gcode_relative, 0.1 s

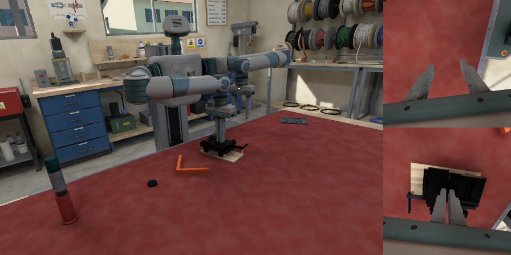R 535 -89 67, -1 0 -100, -97 -24 1, 7. L 442 144 109, 0 0 -100, -97 -24 0, 62. Base. Camera 1245 -705 481, -79 51 -35, 56 82 -7

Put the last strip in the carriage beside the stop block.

T1 G91 G1 X-1.7 Y-0.8 Z0.0 A0.0 B0.0 C0.0 S0.3
